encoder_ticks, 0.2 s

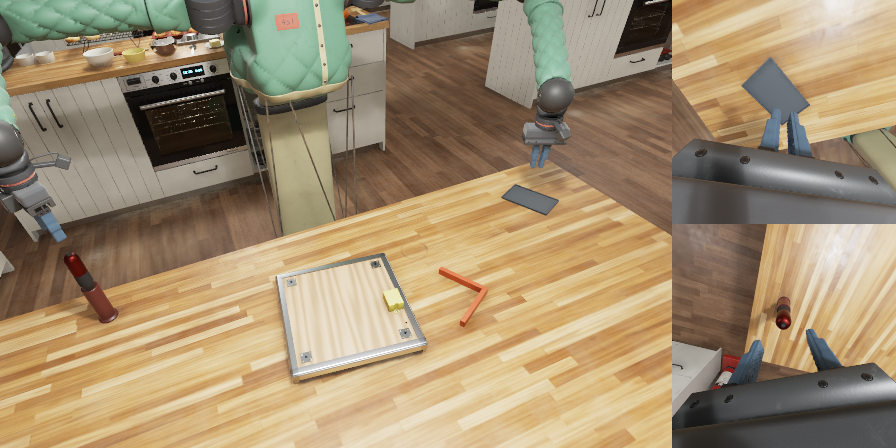R joints 64 98 -78 110 -91 76 72, 527 -717 297, 0 0 -100, 86 50 0, 60. L joints 64 80 -89 110 76 -69 4, 604 548 149, 0 1 -100, -49 -87 -1, 12. Torso joints 812. Base. Camera 1390 -357 821, -74 24 -63, 36 93 -7
2781,3160,1163,3294,1012,2917,2867,60,2777,2957,1041,3304,2914,1264,2090,12,812,0,0,2048

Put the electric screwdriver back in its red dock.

done
